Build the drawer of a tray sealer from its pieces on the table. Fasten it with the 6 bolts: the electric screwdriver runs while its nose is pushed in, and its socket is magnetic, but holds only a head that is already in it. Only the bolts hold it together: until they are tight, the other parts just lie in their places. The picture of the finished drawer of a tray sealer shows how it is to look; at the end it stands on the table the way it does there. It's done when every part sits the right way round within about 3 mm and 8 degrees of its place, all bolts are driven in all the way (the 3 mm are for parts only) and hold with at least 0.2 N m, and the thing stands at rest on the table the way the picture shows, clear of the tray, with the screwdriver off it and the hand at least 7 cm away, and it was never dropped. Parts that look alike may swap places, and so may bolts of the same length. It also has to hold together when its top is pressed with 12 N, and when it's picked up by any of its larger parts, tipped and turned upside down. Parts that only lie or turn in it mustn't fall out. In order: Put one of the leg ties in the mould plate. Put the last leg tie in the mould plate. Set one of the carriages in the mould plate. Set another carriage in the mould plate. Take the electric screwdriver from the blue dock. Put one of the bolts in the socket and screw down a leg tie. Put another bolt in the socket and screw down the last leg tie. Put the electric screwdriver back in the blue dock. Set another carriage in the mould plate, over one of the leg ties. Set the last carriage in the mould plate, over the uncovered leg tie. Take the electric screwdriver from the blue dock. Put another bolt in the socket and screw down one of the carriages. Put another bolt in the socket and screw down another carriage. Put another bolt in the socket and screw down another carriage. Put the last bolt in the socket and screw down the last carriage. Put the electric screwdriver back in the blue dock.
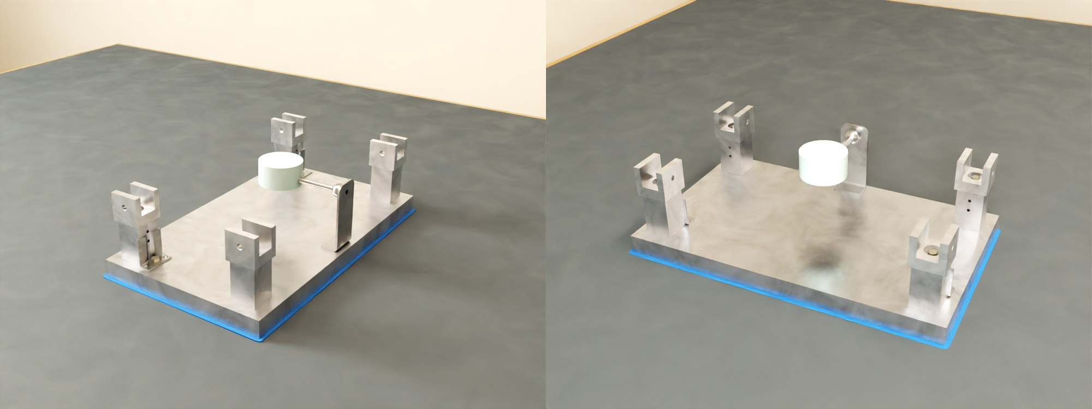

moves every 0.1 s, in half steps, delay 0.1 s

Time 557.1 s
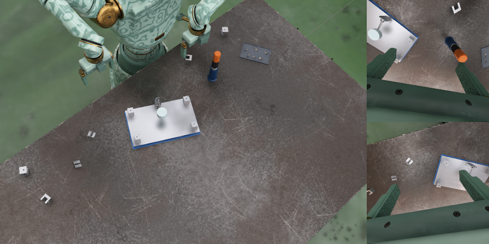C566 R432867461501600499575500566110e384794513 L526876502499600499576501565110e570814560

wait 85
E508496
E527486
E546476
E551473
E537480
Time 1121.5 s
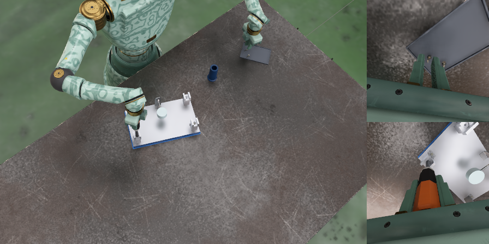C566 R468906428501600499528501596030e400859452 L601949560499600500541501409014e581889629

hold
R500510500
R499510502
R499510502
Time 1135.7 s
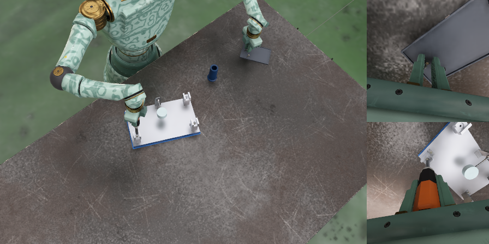C566 R468898428501600499528500596030e400855452 L602954559499600501543501410014e581891628

L499502502
hold
hold
L500500500500500500486
hold
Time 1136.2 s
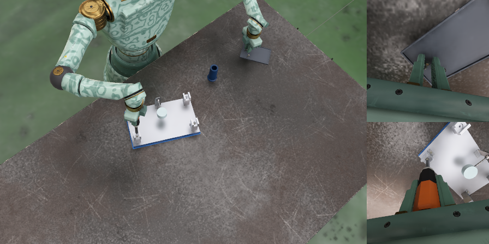C566 R468897428501600500528500596030e401854452 L602955559499600501543501410014e580892628

hold
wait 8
L500498503
L502496504
L506496505
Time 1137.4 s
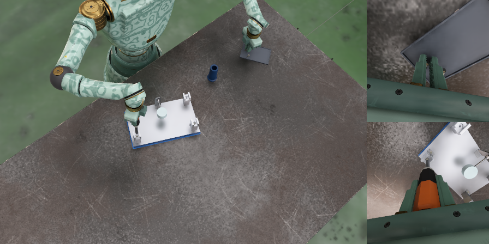C566 R468897428501600500528500596030e401855452 L602955560499600501543501410008e580892628

L512496508
L515498507
L512502505
L507502504
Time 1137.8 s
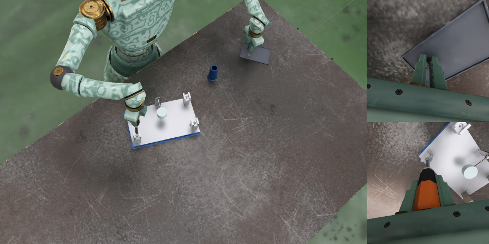C566 R468897428501600500528500596030e401855452 L604954561499600501543501410008e581891628

L503500503500500500515
L502500501500500500505
hold
hold
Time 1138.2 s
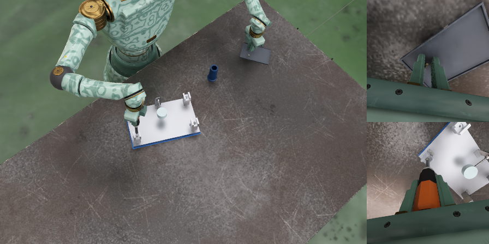C566 R468897428501600500528500596030e401855452 L605955561499600501543501410013e581891628

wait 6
L499496502
L499494502
L497488500
L493482496
L487480494
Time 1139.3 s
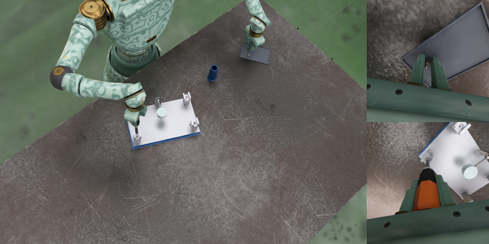C566 R468897428501600500528500596030e401855452 L605954561499600501543501410013e581890628

L481482494
L481484494
L485488496
L491492495
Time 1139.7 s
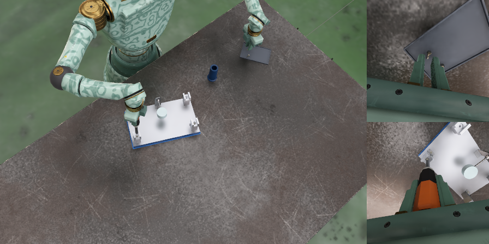C566 R468897428501600500528500596030e401855452 L601950559499600501543501410013e581889628

hold
hold
hold
hold
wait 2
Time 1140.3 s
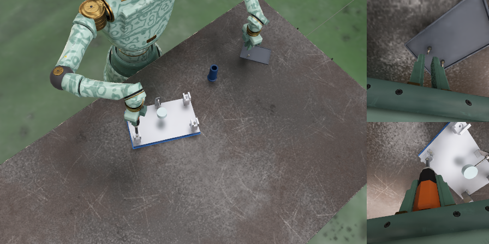C566 R468897428501600500528500596030e401855452 L600949559499600501543501410013e582889628

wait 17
L499500502
L499504502
L500510500
L502518501
L502520501501502498500
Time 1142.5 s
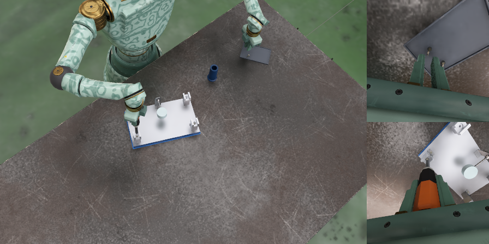C566 R468897428501600500528500596030e401855452 L600951559499600501543501410013e581890628

L499518502
L497514500
L497512500
L499506502
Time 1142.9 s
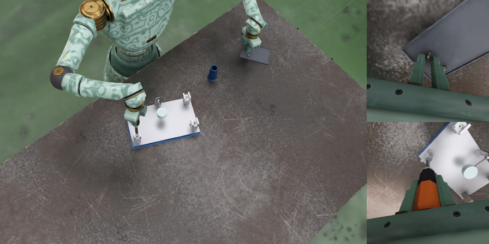C566 R468897428501600500528500596030e401855452 L600955559499600501542502409013e581891627

L499502502
L499500502
hold
L499502502499500502487
hold
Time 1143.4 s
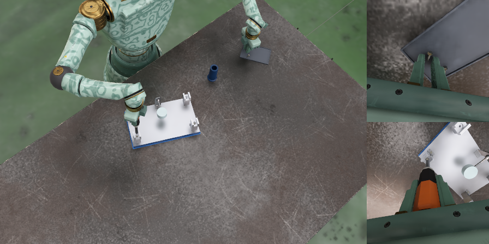C566 R468897428501600500528500596030e401855452 L600955559499600501542501409013e580892627

L500500503500500500500
hold
hold
L499500502
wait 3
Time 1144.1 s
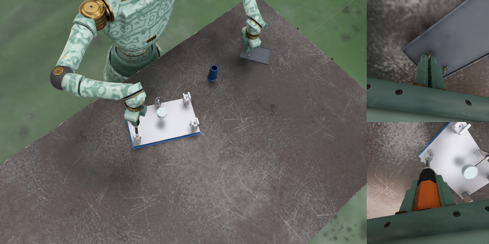C566 R468897428501600500528500596030e401855452 L600955559499600501542501409003e580892628

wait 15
R502496504 L499498502
R507494511 L497492500
R512488523 L491482498497506500500
R520482538 L477470496492514504500
R530476552 L458466491486526507500
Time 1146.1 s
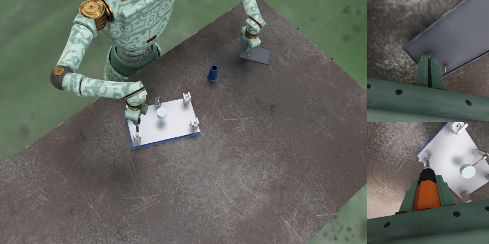C566 R470897430501600499528500596030e401854451 L599954559499600500541501409003e581891628

R538472564 L436464482478542507500
R540474571 L418464473471554509500
R542476575 L404468468465562507500
R542478575 L398472463459568505500
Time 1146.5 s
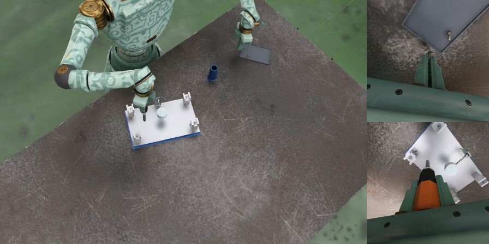C566 R477892443501600499528501596030e406850450 L587946555492599487514488402003e580888634

R542480575 L394470457455570504500
R544484574 L395470450452568498500
R544484572 L396472446448566493500
R546484573e560482501 L398474444444566489500e477538502
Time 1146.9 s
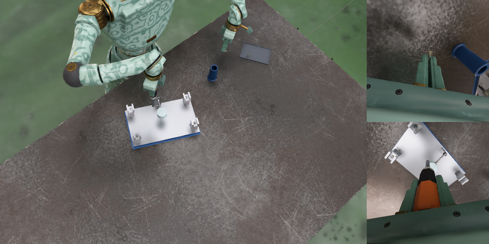C566 R486888459501600499528501596030e416845450 L565940545479591464466459415003e577889638

R546486576 L399474443441564486500
R547488577 L400474439437560481500
R546490576 L404476434436556477500
R544494574 L409478434434550473500
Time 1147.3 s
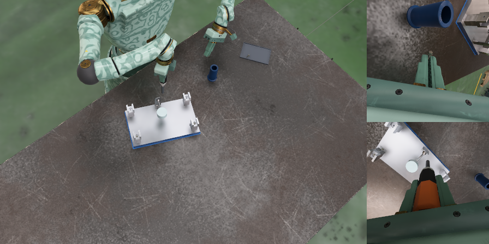C566 R496886475501600499528501596030e430840451 L544935532466574442430439463003e573898637

R547496574 L415478430432546469500
R546496573e570490520 L419478429429542466500
R539498565 L422482425428538465500e468550454
R530498552 L427488428430530464500
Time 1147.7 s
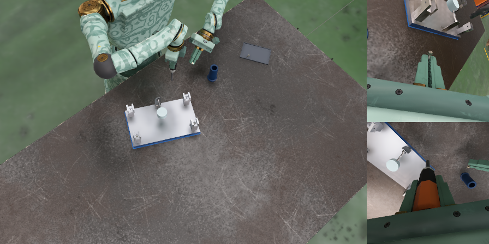C566 R506885491501600499528501596030e445836455 L525930517456550425414452519003e567910629

R519496537 L434488436436524464500
R509500523 L446496446447516470500
R506498508 L465496457463510479500
L480498475476506488500
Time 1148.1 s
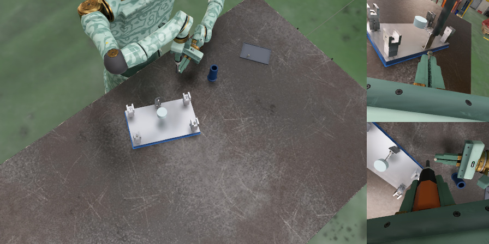C566 R511885499501600499528500596030e453834458 L512927502450525417413490549003e561917619

L489498491
hold
L500500500
hold
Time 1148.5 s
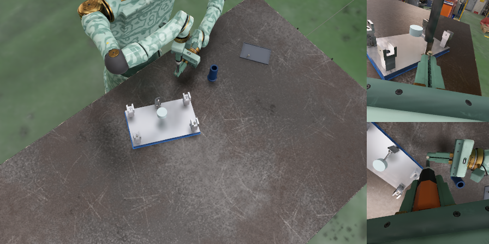C566 R511885499501600500528500596030e453834458 L509927499449519416414500552003e561918615

hold
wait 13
R497500503
R495504503
R493508505
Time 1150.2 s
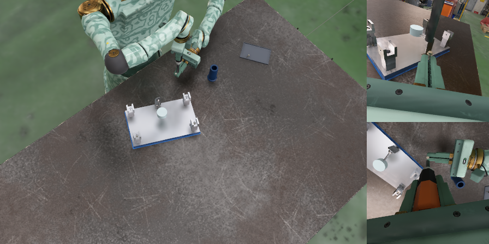C566 R511886499501600499528500596030e453835458 L509927499449519416414500552003e561918615

R490514505
R493514505
R496510505
R497504503
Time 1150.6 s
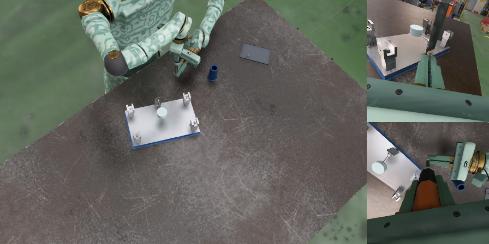C566 R510889500501600500528500596030e453837457 L509927499449519416414500552003e561918615

hold
hold
hold
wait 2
R500498500e501508498
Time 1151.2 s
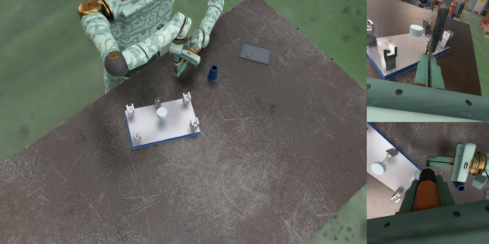C566 R510890500501600500528500596030e453837457 L509927499449519416414500552003e561918615

R500500500
R500502500
R500504500
R499506502
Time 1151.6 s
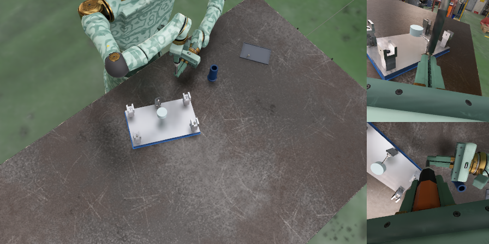C566 R510890500501600499528500596030e453838457 L509927499449519416414500552003e561918615

R499508502
R499510502
R500512500
R500512500
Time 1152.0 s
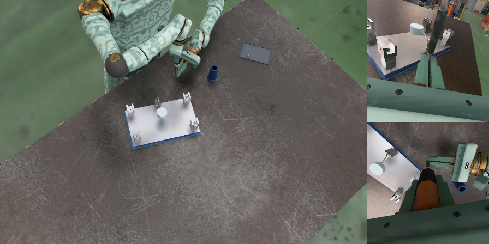C566 R510892500501600499528500596030e453839457 L509928499449520416414500552003e561918615

R500510503
hold
hold
hold
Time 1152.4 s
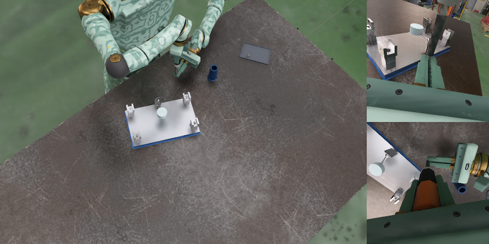C566 R510893500501600500528500596030e453840457 L509927499449520416414500552003e561918615

hold
R498500499
R497494500
R499494502
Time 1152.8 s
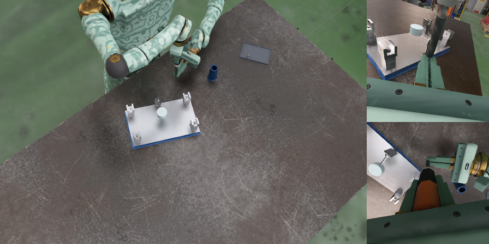C566 R510892500501600500528500596030e453840457 L509927499449519416414500552002e561918615

hold
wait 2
L499498502
hold
hold
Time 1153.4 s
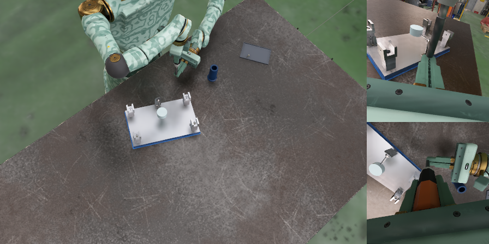C566 R510892500501600500528500596030e453839457 L509927499449519416414500552002e561918615

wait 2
L500500500500500500514
L500500500500500500511
L499500502
hold
